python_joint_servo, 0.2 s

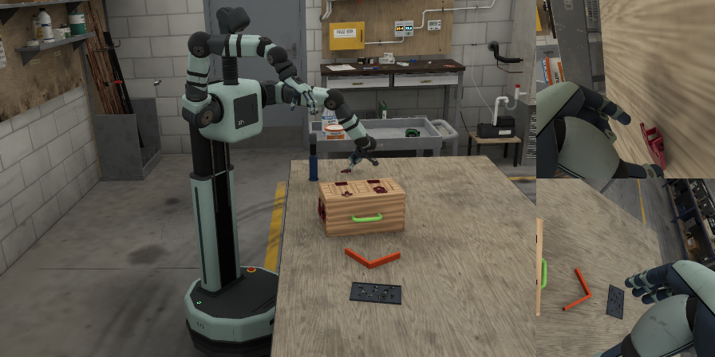R joints 162 15 37 96 44 -30 -13, 531 -140 473, 0 0 -100, 100 0 0, 81, tips 13 -10 103, 18 89 104, 3 89 105, -11 90 102. L joints 91 20 -14 66 42 -51 48, 314 517 32, -57 -24 -79, 39 -92 0, 31, tips 13 -9 105, 13 -70 105, 5 -37 62, -9 -34 55. Torso joints 755. Base. Camera 1617 -1601 892, -61 71 -34, 77 64 -5
right.servo_j([2.830, 0.260, 0.638, 1.671, 0.773, -0.518, -0.231])
right.gripper.move(0.081)
right.move_thumb(0.013, -0.010, 0.103)
right.move_index(0.018, 0.089, 0.104)
right.move_middle(0.003, 0.089, 0.105)
right.move_ring(-0.011, 0.090, 0.102)
left.servo_j([1.581, 0.351, -0.239, 1.159, 0.727, -0.896, 0.846])
left.gripper.move(0.031)
left.move_thumb(0.013, -0.009, 0.105)
left.move_index(0.013, -0.070, 0.105)
left.move_middle(0.005, -0.037, 0.062)
left.move_ring(-0.009, -0.034, 0.055)
torso.move(0.755)
base.move(0.000, 0.000, 0.000)

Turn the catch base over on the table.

right.servo_j([2.833, 0.262, 0.638, 1.674, 0.773, -0.518, -0.230])
left.servo_j([1.422, 0.306, -0.326, 0.946, 0.694, -1.133, 0.759])
left.gripper.move(0.032)
